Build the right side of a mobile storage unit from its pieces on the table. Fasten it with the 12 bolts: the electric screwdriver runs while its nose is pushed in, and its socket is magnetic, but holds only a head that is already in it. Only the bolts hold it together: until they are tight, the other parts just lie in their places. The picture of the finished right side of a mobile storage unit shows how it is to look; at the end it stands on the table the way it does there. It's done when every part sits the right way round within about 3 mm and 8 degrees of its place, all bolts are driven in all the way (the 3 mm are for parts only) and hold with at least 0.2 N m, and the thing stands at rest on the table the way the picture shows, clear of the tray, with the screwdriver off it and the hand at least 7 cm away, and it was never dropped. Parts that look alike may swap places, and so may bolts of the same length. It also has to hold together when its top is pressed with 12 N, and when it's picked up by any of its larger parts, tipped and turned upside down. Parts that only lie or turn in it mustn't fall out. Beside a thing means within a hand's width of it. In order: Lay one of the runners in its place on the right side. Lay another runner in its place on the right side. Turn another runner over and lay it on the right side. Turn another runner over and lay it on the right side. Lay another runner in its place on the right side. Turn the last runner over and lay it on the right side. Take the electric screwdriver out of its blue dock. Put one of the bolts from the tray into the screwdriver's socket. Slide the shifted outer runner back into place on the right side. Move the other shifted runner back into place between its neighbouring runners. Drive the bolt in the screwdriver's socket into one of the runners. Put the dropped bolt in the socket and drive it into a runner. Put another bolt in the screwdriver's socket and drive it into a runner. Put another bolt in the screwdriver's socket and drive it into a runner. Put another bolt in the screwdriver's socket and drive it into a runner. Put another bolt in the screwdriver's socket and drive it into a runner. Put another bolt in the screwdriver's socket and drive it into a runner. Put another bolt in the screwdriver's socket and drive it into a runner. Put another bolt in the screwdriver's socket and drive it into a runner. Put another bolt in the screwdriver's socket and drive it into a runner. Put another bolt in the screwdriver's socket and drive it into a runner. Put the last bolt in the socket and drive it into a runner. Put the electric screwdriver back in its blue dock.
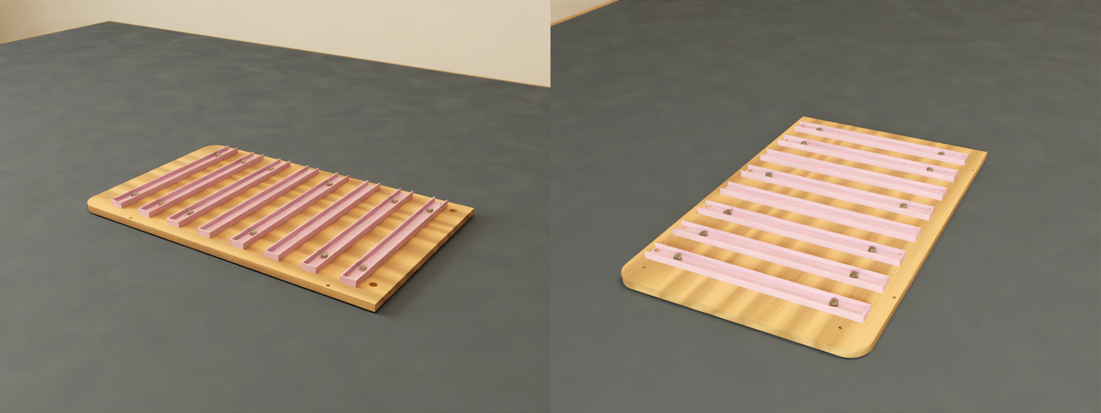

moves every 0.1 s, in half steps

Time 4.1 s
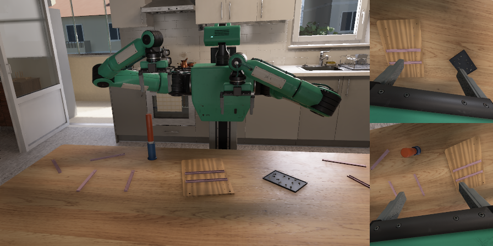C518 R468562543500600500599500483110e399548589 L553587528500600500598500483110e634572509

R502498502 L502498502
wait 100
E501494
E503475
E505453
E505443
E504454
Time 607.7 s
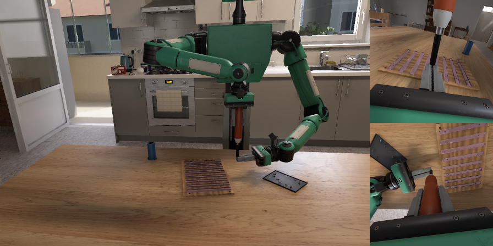C518 R553595516500600501400500496029e469521551 L552634515401505488488500599002e668609589

R501502504 L498494502500498502500
R500496502 L500494502502500489500
R498494502 L502496502502500486500
L502496500500500490500
R499500504 L500498502
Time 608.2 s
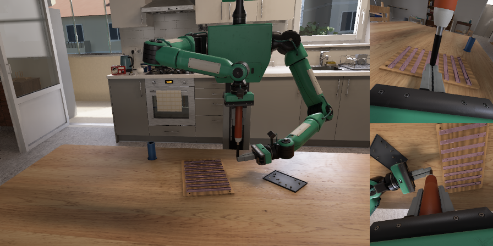C518 R553595516500600501400500496029e468521551 L552634515402513488488500599001e671607585

hold
hold
hold
hold
hold
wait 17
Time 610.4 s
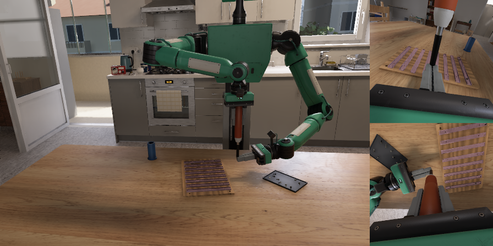C518 R552595516500600501400500496029e468521551 L552634515402513488488500599001e672607585

hold
hold
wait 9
L500496502498500500514
L500498502498500500513
L500498502500500500500
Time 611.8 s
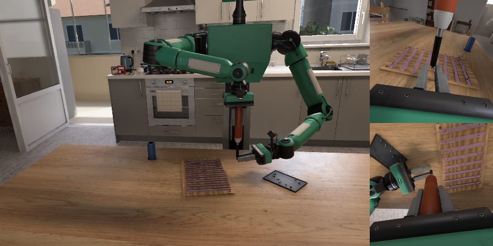C518 R552595516500600502400500496029e468521551 L552634515402512488488500599014e672607585

hold
hold
R495490509 L507498505502500498500
R489484516 L519498505505500495494
R475490533 L529498503518496485500
R460508550 L533498502534494474500
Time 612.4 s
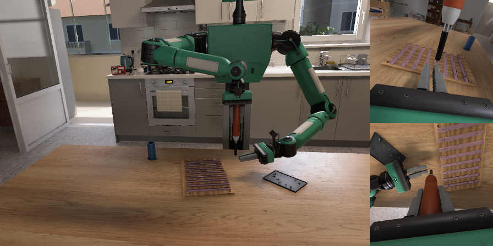C518 R550594519500600502400500496029e465520552 L555634515402518488487495599007e677604583

R452524561 L533498500545490468500
R450532562502500500500 L530502497547486465500
R454534559e455512530 L528504497545482466500
R458532552 L526504495543480468500
R465530545 L522504498540480471500e504440442
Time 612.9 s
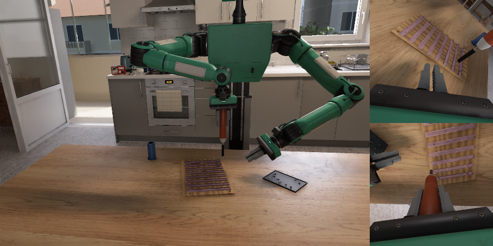C518 R538602533500600502400500496029e452523561 L563635514414550489468464587007e690578559

R470530538 L522504498539478469500e497476470
R477526528 L524504496542470464500
R483520519 L527504493546462460500
R492512512 L527506493545456456500
L527508493541452456500
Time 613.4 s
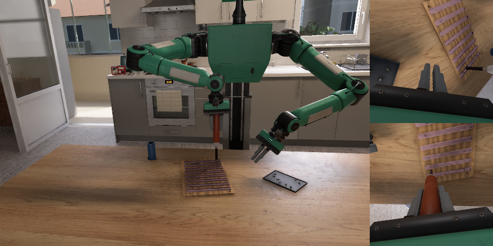C518 R533609540500600502400500496029e447527565 L570636513439578492432452555007e687573552

L525508494537450457500
L526508496533448458500
L526508496529444456500
L526510497525440457500
L528510495521438460500
